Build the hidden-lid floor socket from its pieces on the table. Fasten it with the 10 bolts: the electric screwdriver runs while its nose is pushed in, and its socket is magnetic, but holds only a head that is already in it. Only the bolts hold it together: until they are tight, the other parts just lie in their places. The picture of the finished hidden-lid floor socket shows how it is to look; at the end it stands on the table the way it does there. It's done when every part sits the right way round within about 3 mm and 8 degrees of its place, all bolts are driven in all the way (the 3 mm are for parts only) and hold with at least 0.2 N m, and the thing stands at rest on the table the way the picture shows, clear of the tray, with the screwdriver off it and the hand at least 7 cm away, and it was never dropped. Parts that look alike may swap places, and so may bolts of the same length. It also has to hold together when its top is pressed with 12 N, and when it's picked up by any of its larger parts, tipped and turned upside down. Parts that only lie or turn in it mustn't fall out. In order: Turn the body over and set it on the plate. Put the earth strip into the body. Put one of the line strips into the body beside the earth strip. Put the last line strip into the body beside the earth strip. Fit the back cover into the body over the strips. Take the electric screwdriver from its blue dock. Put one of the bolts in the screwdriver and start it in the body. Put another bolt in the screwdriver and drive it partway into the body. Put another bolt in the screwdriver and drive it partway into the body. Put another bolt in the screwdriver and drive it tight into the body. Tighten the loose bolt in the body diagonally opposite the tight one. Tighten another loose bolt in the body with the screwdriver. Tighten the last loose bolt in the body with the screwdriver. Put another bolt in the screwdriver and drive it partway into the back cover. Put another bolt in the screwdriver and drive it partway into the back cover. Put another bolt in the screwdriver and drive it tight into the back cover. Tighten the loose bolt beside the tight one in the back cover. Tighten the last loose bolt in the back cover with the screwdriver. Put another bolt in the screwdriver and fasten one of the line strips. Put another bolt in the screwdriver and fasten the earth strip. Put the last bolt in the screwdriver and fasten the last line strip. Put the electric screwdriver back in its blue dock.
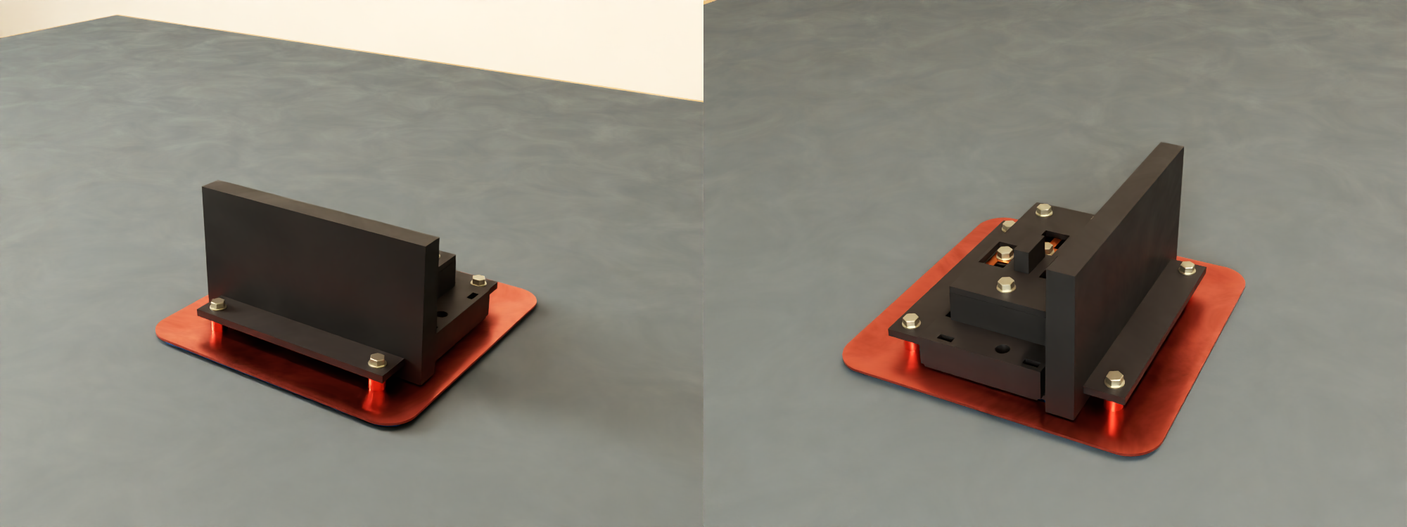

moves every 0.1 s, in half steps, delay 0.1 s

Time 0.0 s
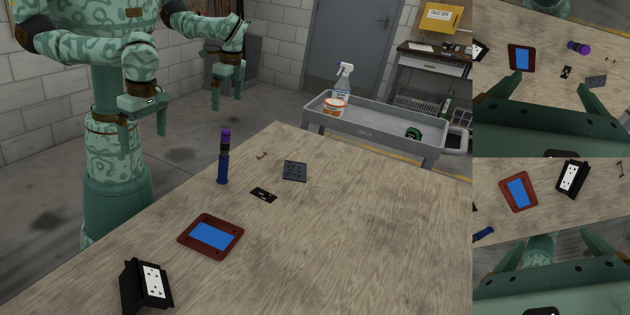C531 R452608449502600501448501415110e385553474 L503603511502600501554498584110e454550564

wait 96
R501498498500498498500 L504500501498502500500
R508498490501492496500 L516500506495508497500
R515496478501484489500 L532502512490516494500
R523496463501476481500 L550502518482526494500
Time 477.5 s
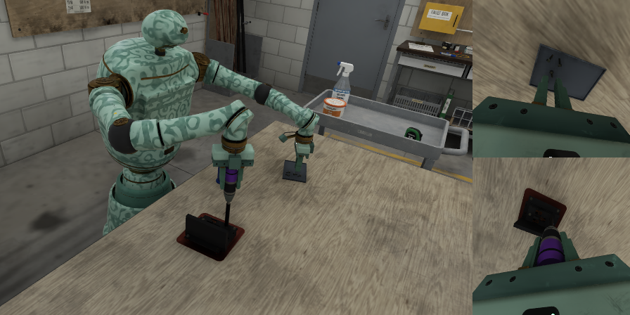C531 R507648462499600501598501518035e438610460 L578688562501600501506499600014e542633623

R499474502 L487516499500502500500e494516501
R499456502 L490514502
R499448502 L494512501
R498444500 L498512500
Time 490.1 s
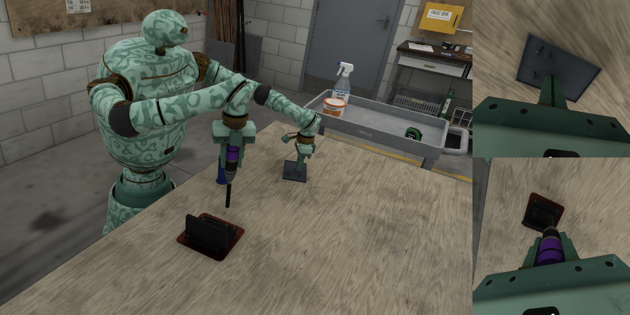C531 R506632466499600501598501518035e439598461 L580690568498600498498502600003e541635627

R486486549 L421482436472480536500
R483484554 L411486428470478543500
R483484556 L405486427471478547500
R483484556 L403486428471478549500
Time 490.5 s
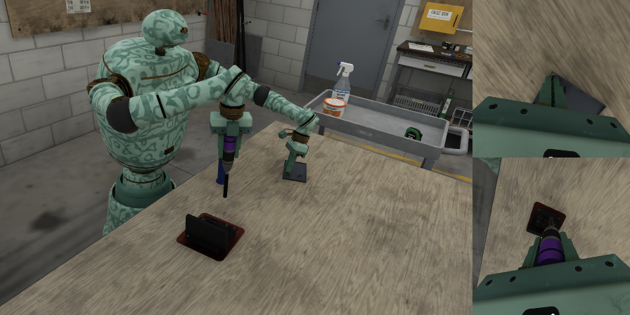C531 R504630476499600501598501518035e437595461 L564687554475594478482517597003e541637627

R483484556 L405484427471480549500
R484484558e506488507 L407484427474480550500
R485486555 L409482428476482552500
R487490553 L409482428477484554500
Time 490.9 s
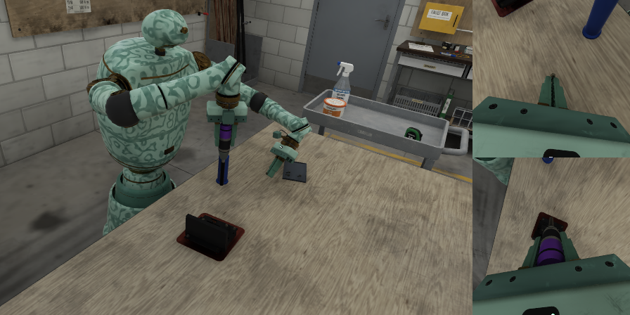C531 R501627488499600501598501518035e438592462 L544684538450574456460525588003e537645625

R489494544 L409482428477486554500
R491498537 L411482426479488553500
R490504527 L411482426479490555500
R492510518 L412480430481492554500
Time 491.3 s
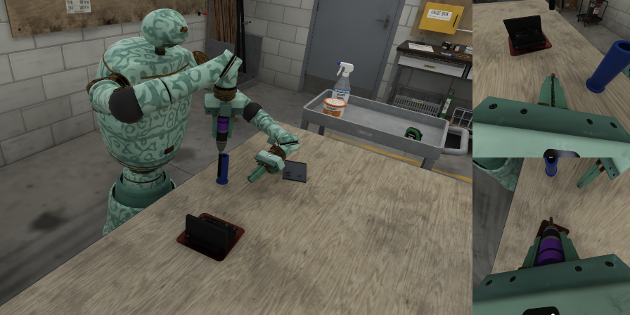C531 R498626498499600501598501518035e439589464 L524680522432541440442519579003e530655619

R497514511 L415480433482494552500
R499514504 L420480438483496548500e435550447
R498514500 L432484445489498536500e436542451
R500512500 L441488455491498523500
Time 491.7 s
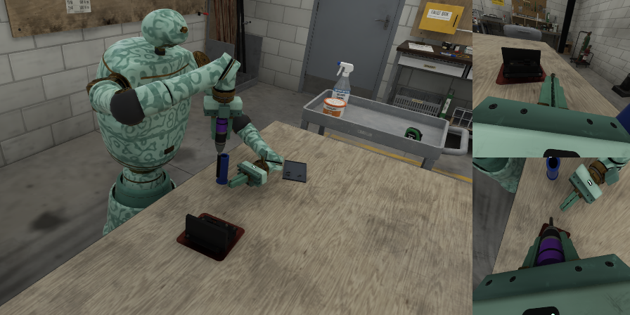C531 R498629500499600501598501518035e440591464 L506676507425505434434505575003e517666608

R500504502 L461492471495500512500
R499500502 L480496487
R499500502 L491498496
L491500498
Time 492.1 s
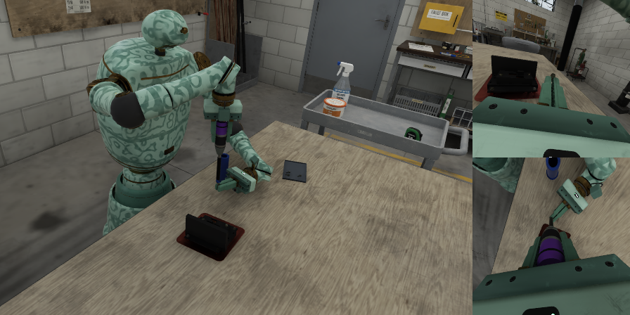C531 R498632500499600501598501518035e440593463 L497674500425493434434500575003e510669601

hold
L496498499
R498498500
hold
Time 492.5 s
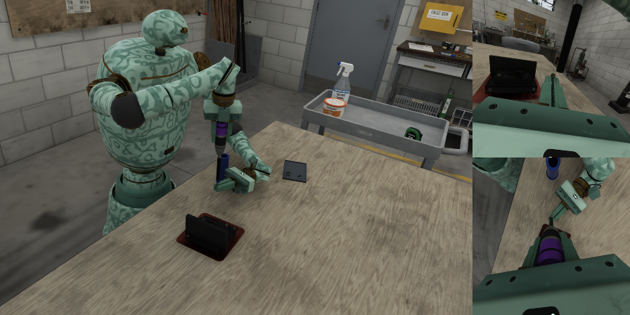C531 R498632500499600501598501518035e440593463 L496674499425494434434501575003e510669601

hold
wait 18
R500496500
R499498496
R498500492
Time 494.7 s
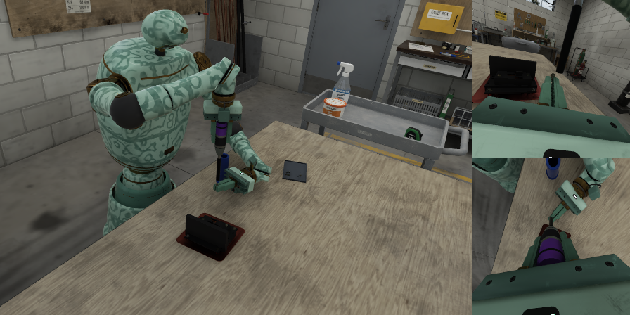C531 R498632500499600501598501518035e440593463 L496674499425494434434501575003e510669601

R497500488
R497500488
R496502493
R497504497
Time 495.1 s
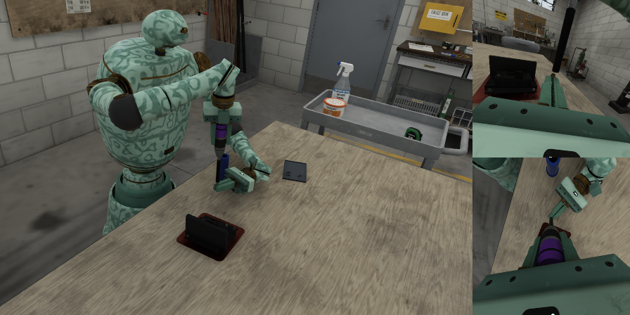C531 R498633498499600501598501518035e439594462 L496674499425494434434501575003e510669601

R498504500
R500504502
hold
L500498502503500497500
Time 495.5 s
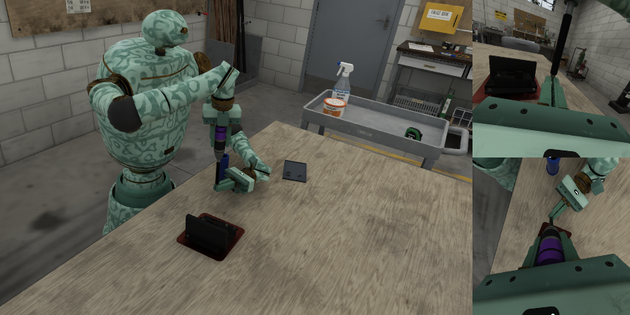C531 R497634497499600501598501518035e438595462 L496674499425494434434501575003e510669601

R500498502 L500498502506498492500
L501498504511498487500
L501498506518500481500
L501498506519502479500
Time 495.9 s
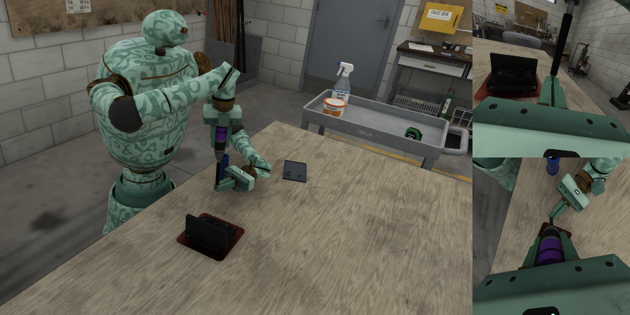C531 R498634497499600501598501518035e439595462 L496674500426499433433500574003e512669603

L503498503519500479500
L503498503514500484500
hold
hold
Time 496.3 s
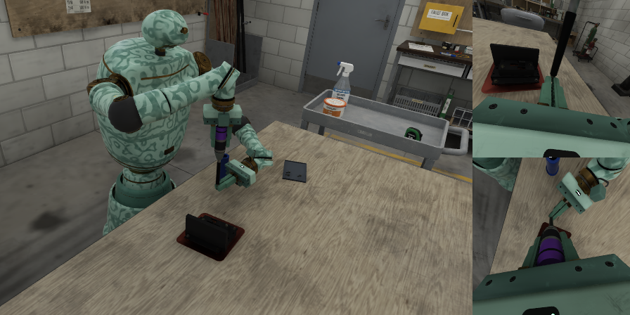C531 R498634497499600501598501518035e439595462 L497674500428522435433500574003e518664605

hold
L498496500500500500500
hold
hold
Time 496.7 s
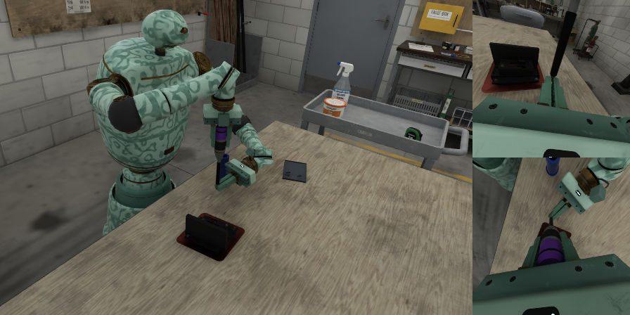C531 R498634497499600501598501518035e439595462 L497674500428523435433500574003e519664605

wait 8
R498500500500508500500
R498498500500522500500
R499498502500538500500
R499498502498552500500
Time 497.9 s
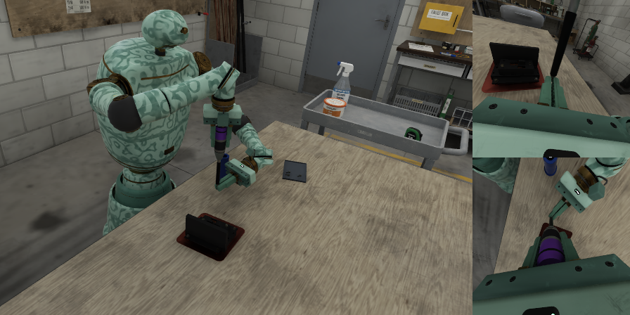C531 R498634497499600502599501511035e438594462 L497674500428523435433500574003e519664605

R499498502500564500500
R498498500500572500500
R498498500500578500500
R498498500500578500500
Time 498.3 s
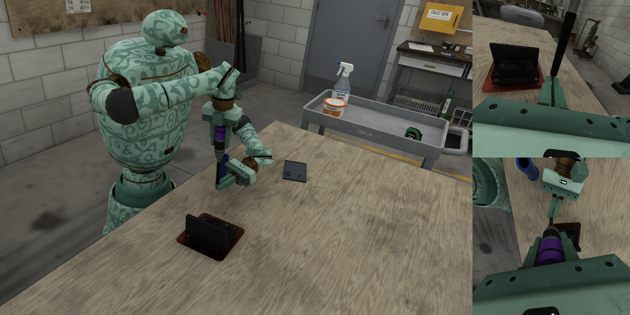C531 R497634498500600502594501465035e437589463 L497674500428523435433500574003e519664605

R498496500500574502500
R500496500500568500500
R500498502500546500500
R499500502500520500500
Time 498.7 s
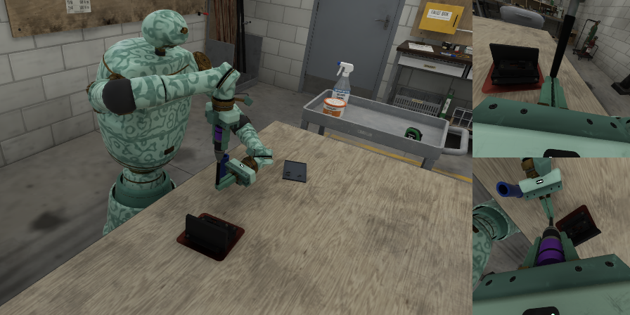C531 R497635499500600502561502421035e435583464 L497674500427523435433500574003e519664605

hold
R498498500500500500500
hold
hold
hold
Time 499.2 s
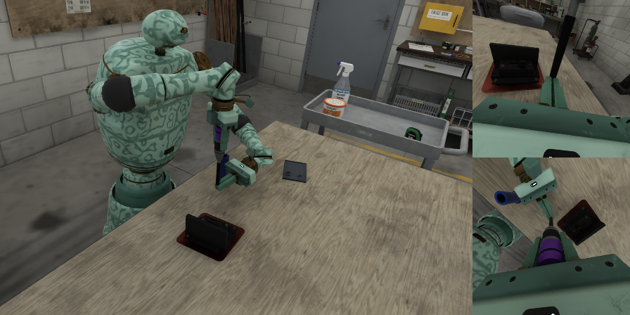C531 R497635500500600502553502416035e435583465 L497674500428523435433500574002e519664605

hold
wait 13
L498500500500500500515
hold
hold
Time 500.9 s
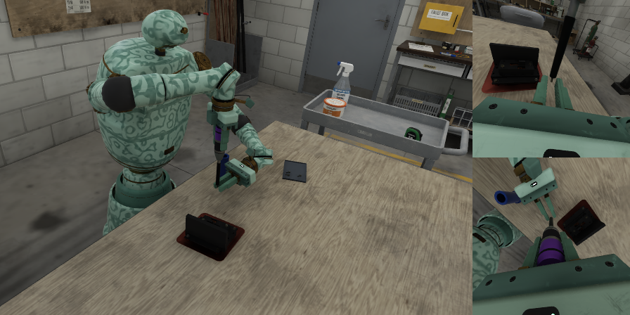C531 R497635500500600502554502416035e435583464 L497674500428523435433500574017e519664605

hold
L501498504
R498496500 L506496507
R498494500 L514496513500500498500
R498490500 L524494521496502493500
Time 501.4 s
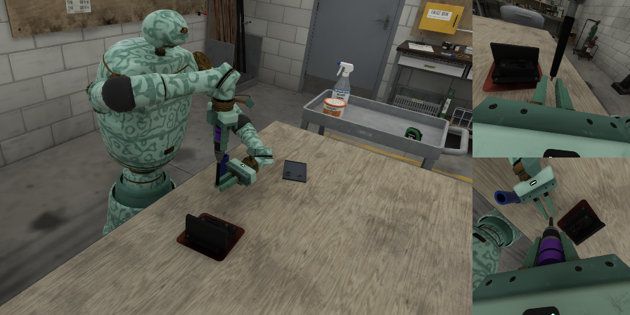C531 R497635500500600502554502416035e435583464 L498674501428523435433500574017e519664606

R500488500 L532496529492504484500
R500488498 L542498535486510471500
R501488496 L546502536479516458491
R501488489 L550506535473520445500
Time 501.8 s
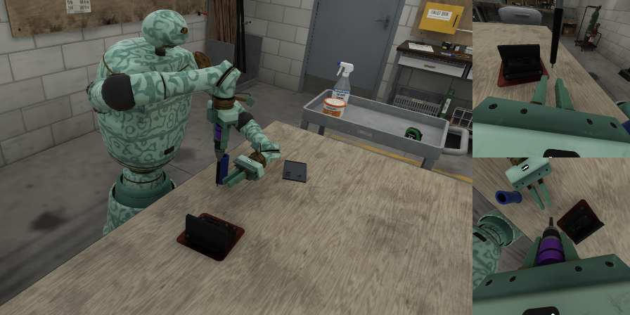C531 R497633499500600502554502416035e435582465 L506674508429530437439517577013e522662610

R500488485 L548510535469524438500
R501490479 L550512535469530436500
R503494472 L550514535471534437500
R504500466 L551512536473536437500
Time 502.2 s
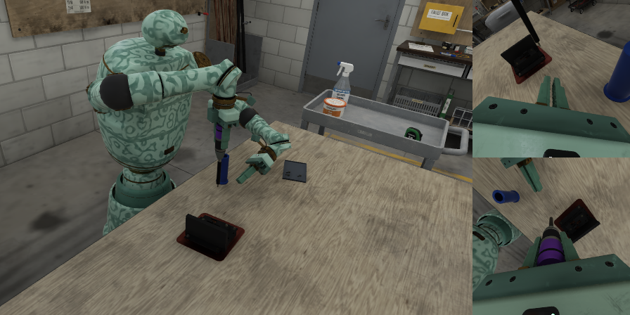C531 R497632496500600502554502416035e434582464 L516677514434545441466552578007e527658613

R505502462 L549512537474538439500
R504504460 L551512538474542441500
R504506458 L551512538477546442500
R505506453 L552510540479548443500
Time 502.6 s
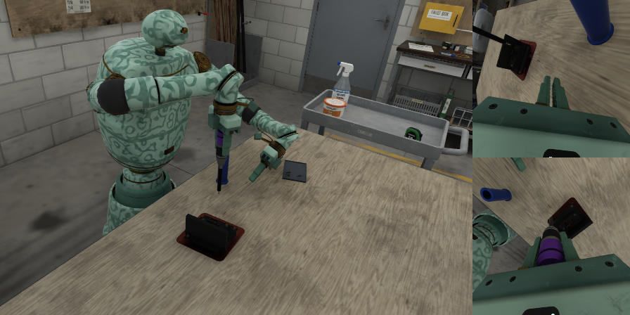C531 R499633486500600502554502416035e433584463 L531681523444565449524572565007e530654615

R505506453 L551510538482550445500
R505506453 L551510538482554447500
R505506453 L551510538485556450500
R506506453 L553508538488558452500
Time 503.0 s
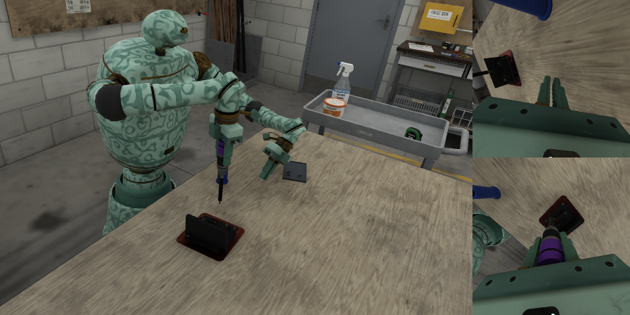C531 R500635476500600502554502416035e432587461 L543683531455579458572560536007e533651616

R506506453 L553508538490560453500e503490495
R506506457498500499500 L553508538490562455500
R504506460 L551508536493564456500
R503508464 L553508538496566460500
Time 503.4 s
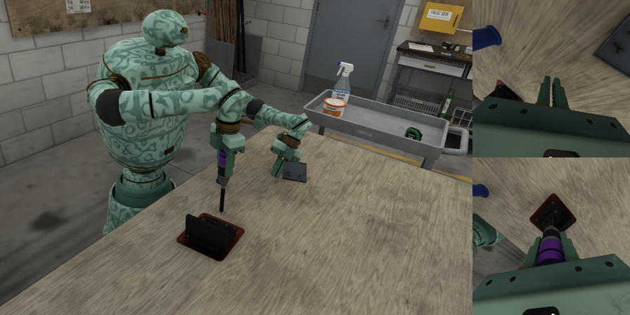C531 R502637466500600502554501416035e432590460 L555684538468589469595532493007e534648616

R502512468 L553508538498568461500
R503512472 L551506538501568463500
R503510479 L552504540506570466500
R501510487 L552506540509572469500
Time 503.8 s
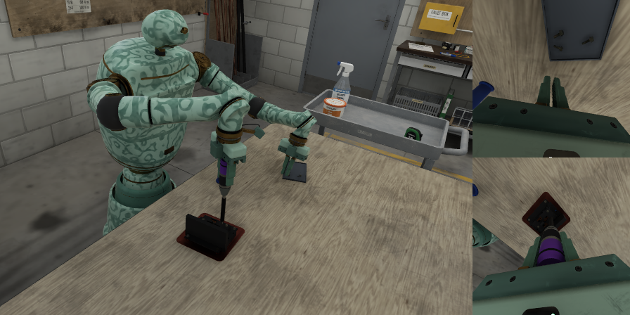C531 R503640459500600502554501416035e433593460 L566686546481597482584506446007e535646615

R498510492 L551508536509570471500
R499508494 L548506533510564475500
R498506499 L540504527510552481500
R498502500 L527502518507536488500
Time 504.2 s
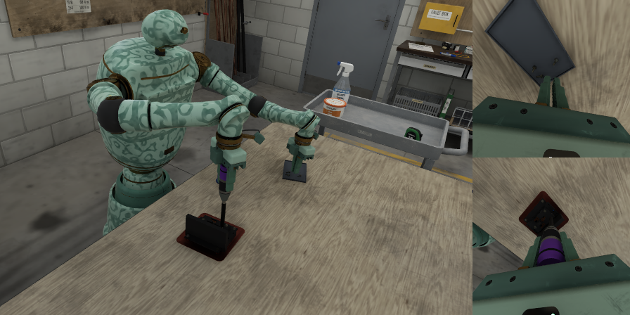C531 R503643457500600501554501416035e433595459 L577687553495600495547498412007e536644614

R498500500 L513502509504520493500
R500500502 L505500505503510495500
L501498504501504498500
R499496502 L501498504500502498500
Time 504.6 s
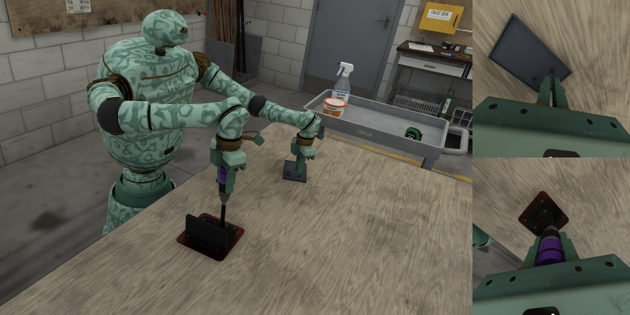C531 R503644457500600502554501416035e433596459 L579688555499600499534499406007e536644614

hold
hold
hold
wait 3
L498498500500502500500
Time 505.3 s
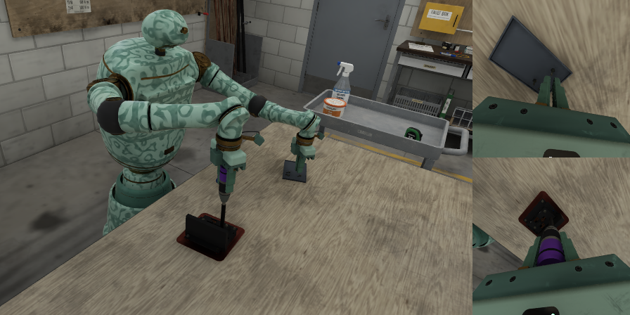C531 R503644457500600502554501416035e433596459 L580688555500600499533499406007e536644614

hold
L500498500500500500500
hold
L499498502
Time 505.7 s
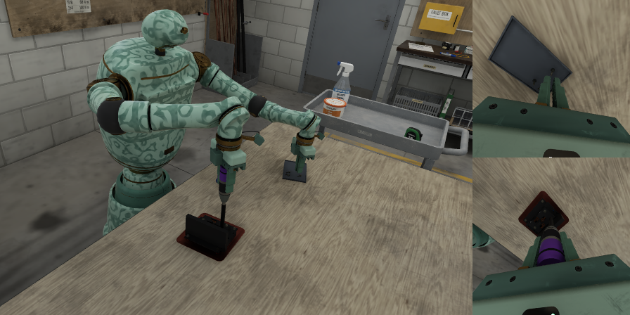C531 R503644457500600502554501416035e433596459 L580688555499600499533499406007e536644614

hold
hold
hold
hold
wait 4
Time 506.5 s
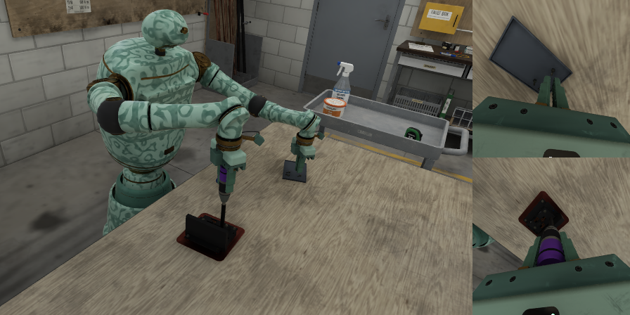C531 R503644457500600502554501416035e433596459 L580688555499600499533499406007e536644614

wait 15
R498500500
R498502500
R496504501
R496504501
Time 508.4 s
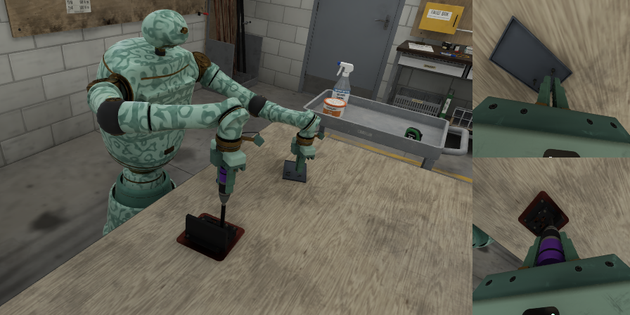C531 R503645457500600502554501416035e432596459 L580688555499600499533499406007e536644614

R498504500
R500504500
hold
R499502502
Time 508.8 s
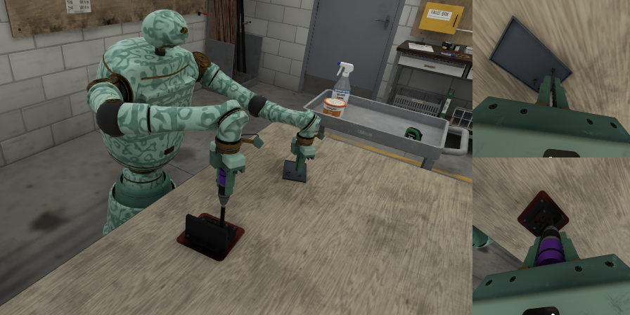C531 R503646457501600502554501416035e432597459 L580688555500600499533499406007e536644614

hold
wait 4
R498498500
R498496500
hold
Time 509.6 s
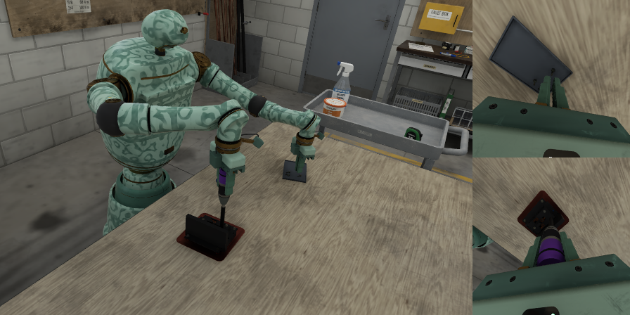C531 R503646457501600501554501416035e432597459 L580688555499600499533499406007e536644614

R499498502
hold
R499500502
hold
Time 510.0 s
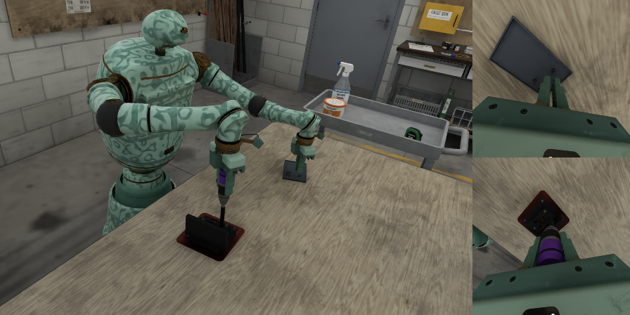C531 R503646457500600501554501416035e432597459 L580688555500600499533499406007e536644614

hold
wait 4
R499500502
R499504502
R498508500
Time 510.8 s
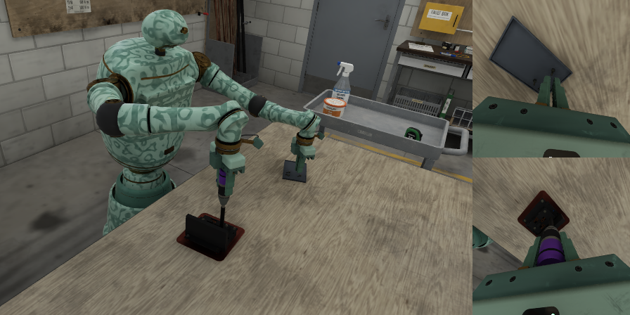C531 R503647457500600502554501416035e432597459 L580688555500600499533499406007e536644614

R498510500
R498510500
R498514500
hold
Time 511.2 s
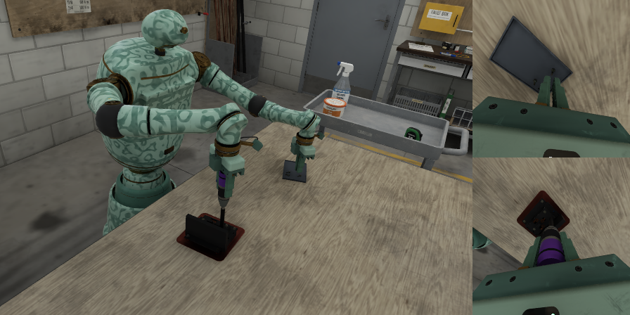C531 R502648457501600501554501416035e432598458 L579687555500600499533499406007e536644614

hold
R498510500
hold
R498512500
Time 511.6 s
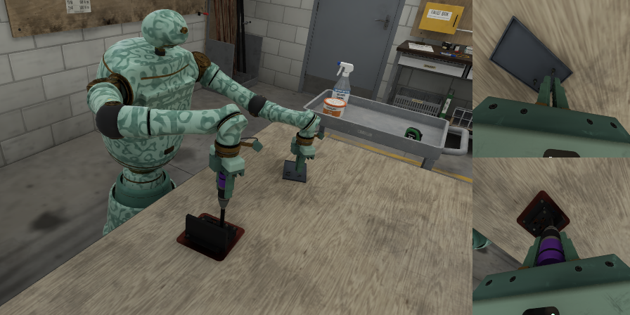C531 R503649457501600501554501416035e432598458 L579688556500600499533499406007e536644614

hold
hold
hold
R498512500
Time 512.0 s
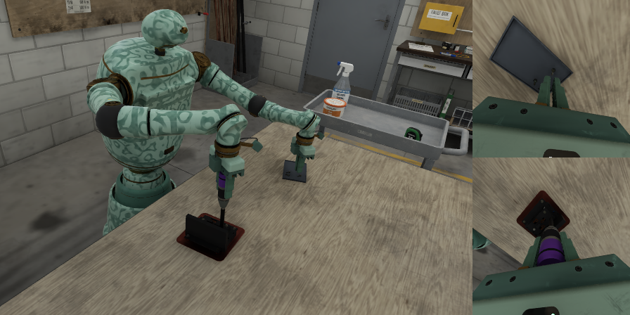C531 R502649457501600501554500416035e432599458 L579688556500600499533499406007e536644614

hold
R498512500
hold
R498514500
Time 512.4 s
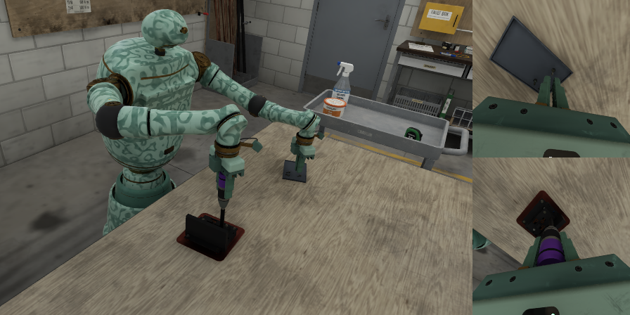C531 R502649457501600501554500416035e432599458 L579687556500600499533499406007e536644614

hold
hold
hold
hold
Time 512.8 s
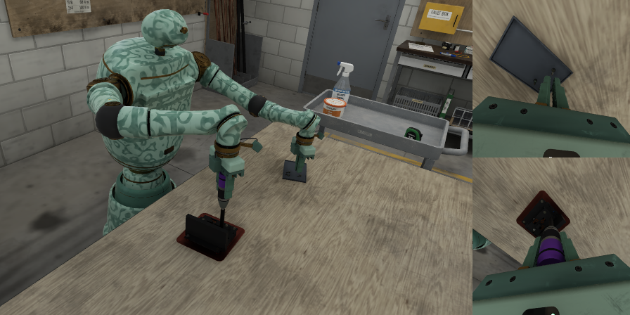C531 R502649457501600501554500416035e432599458 L579687556500600499533499406007e536644614

hold
hold
hold
R498514500
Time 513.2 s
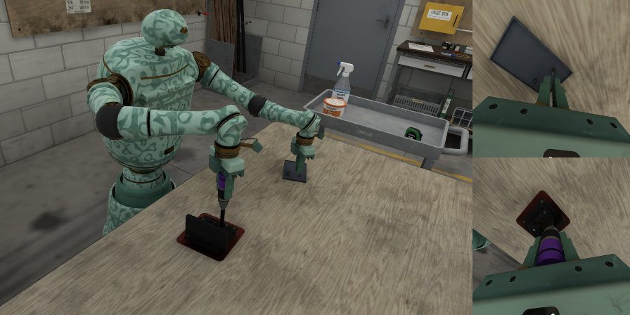C531 R502650457501600501554500416035e432599458 L579687556500600499533499406007e536644614

hold
hold
hold
hold
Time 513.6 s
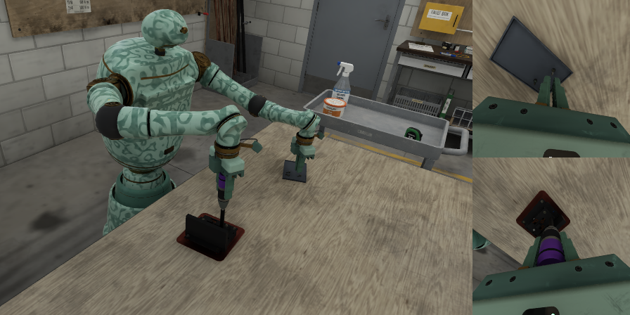C531 R502650457501600501554500416035e432599458 L579687556500600499533499406007e536644614

hold
R498514500
hold
hold
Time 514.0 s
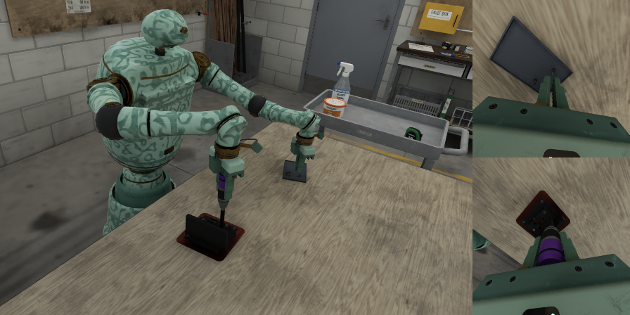C531 R502650457501600501554500416035e432599458 L579687556500600499533499406007e536644614

hold
hold
hold
hold
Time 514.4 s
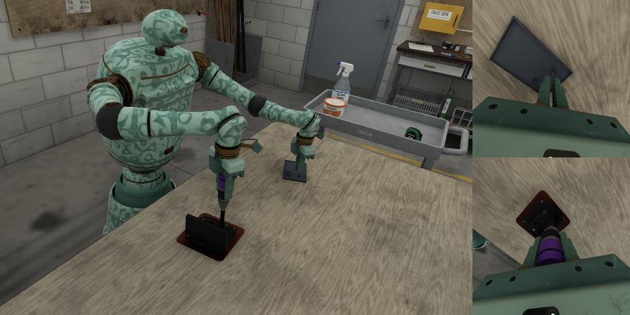C531 R503650457501600501554500416035e432599458 L579687556500600499533499406007e536644614

Re503542497
Le497504497
R498512499
hold
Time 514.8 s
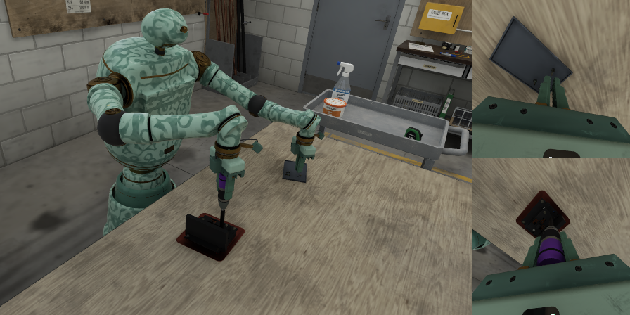C531 R503650457501600501554500416035e432604458 L580687555500600499533499406007e535644614

L502498500
R498510500
R498508500
R498500500
